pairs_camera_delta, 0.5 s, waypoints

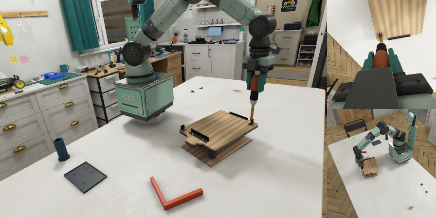R 359 -84 775, 8 91 42, -59 -29 75, 34. Camera 517, -8 -91 -41

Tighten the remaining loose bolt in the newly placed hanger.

position x=-22 y=+0 z=-6 rotation rx=+0.0 ry=+0.1 rz=-0.1 grip=-10
